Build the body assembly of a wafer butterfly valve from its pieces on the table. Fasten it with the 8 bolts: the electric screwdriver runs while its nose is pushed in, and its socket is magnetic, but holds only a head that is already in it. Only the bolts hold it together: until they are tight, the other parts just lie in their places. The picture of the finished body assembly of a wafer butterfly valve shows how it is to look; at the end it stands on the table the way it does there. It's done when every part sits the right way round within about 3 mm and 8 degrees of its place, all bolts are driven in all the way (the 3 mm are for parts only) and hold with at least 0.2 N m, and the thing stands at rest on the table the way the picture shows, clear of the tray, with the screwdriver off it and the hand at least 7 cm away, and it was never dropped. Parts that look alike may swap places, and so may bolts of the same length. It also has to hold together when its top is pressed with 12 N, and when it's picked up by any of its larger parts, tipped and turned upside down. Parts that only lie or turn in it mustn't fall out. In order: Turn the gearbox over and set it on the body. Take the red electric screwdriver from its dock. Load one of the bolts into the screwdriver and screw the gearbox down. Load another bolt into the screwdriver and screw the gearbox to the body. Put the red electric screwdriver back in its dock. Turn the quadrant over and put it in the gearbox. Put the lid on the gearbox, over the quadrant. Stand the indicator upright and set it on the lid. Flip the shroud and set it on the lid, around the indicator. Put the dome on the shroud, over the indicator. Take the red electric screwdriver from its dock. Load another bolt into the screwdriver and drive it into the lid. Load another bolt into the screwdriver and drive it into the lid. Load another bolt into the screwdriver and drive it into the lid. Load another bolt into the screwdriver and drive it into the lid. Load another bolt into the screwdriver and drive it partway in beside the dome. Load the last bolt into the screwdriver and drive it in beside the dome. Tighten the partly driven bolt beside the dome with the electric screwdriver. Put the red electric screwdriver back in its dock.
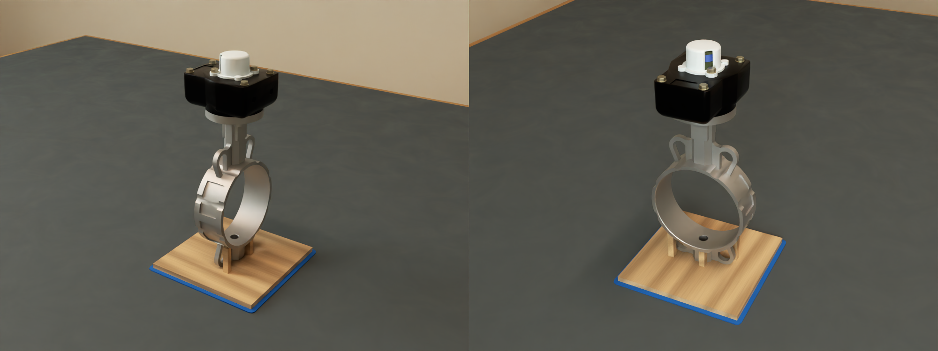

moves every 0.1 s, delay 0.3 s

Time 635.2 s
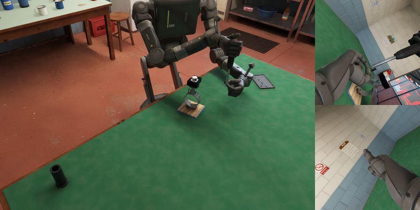C539 R601610493589489455454488412000t565595580i522547575m505543573r489542572l471550575e503656545 L588668497405477478478498598000t518460606i519447609m507456568r490459561l479460555e602682604

hold
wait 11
Li501502498
hold
hold
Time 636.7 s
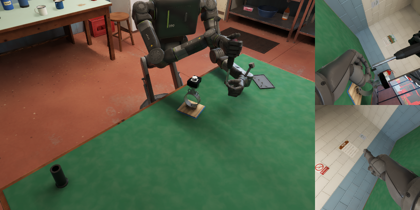C539 R601610493589489455454488412000t565595580i522547575m505543573r489542572l471550575e503656545 L588668497405477478478498598000t518460606i519447609m507456568r490459561l479460555e602682604

hold
Li500502499
hold
hold
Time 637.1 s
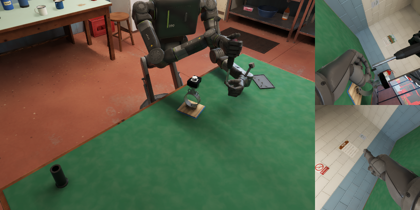C539 R601610493589489455454488412000t565595580i522547575m505543573r489542572l471550575e503656545 L588668497405477478478498598000t518460606i520447608m507456568r490459561l479460555e602682604

R499498502500498500500
R498498504500494500500
R498498506499490500500
R498499507499487499500e480500492
